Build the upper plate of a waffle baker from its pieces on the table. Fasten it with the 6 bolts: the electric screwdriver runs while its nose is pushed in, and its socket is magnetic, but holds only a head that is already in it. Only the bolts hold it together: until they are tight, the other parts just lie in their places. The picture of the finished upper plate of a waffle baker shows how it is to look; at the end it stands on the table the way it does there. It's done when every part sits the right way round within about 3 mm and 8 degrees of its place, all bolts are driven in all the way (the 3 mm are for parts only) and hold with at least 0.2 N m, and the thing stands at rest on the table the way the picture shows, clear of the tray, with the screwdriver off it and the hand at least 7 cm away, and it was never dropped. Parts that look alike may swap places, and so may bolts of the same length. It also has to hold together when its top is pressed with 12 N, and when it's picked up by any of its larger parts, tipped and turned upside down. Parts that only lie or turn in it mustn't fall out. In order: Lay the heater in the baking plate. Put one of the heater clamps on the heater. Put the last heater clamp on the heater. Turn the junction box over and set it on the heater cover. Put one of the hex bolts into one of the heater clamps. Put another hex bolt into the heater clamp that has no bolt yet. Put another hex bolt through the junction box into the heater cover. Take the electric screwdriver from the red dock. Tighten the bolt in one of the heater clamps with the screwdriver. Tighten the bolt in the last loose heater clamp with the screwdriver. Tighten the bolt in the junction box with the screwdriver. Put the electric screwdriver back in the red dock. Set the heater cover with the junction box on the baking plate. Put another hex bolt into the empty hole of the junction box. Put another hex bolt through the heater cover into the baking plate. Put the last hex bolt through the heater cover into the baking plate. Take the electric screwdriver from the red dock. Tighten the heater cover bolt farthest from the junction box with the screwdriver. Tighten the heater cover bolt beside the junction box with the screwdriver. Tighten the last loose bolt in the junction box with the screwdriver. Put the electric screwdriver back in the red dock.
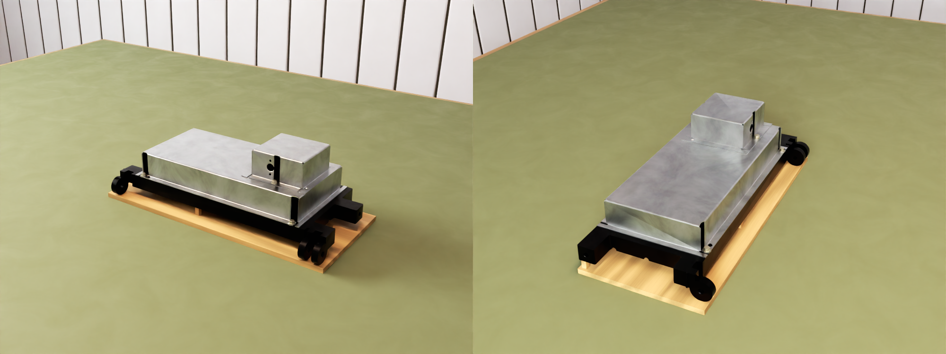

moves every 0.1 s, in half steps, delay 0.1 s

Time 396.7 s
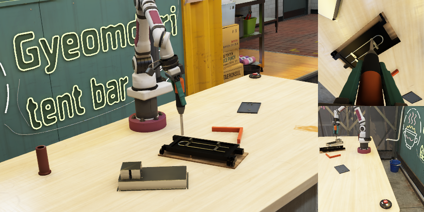C519 R510641657524597505480500598034

R417498421498560501500
R417500421498560501500
R418500420498560501500
R418496420498560501500
R418494420498560501500
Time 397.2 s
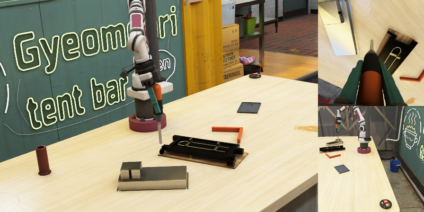C519 R488641637523597493533499594034

R418496422498558501500
R421498426498556501500
R428502435498552501500
R445504452498540501500
R463506468498526501500
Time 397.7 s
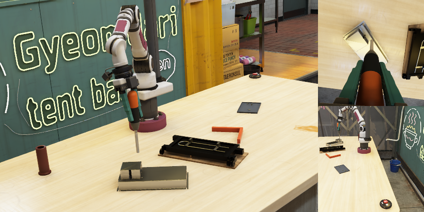C519 R470641620518597484572499570034

R480508482498514501500
R491512492
R496510498
R499506498
R500502500
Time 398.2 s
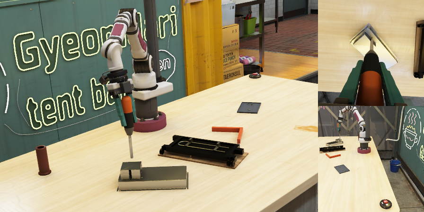C519 R467643617516597482576500565034

hold
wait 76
R500500500
R501512502
R501522502
R501524502
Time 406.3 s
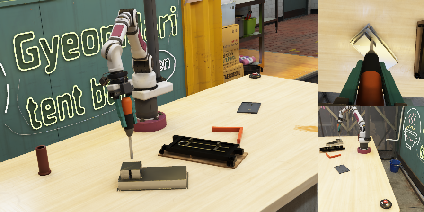C519 R467646617516597482576500565034

R500522500
R499516498
R499512498
R499506498
R500504500
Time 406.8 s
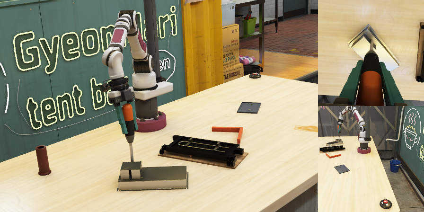C519 R467651617516597482576500565034

R502502499
hold
hold
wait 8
R499500498
hold
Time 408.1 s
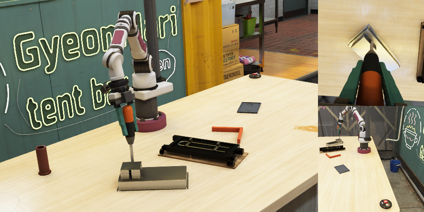C519 R467652617516597482576500565034

R500502500
hold
R498502501
R498502501
R500502500
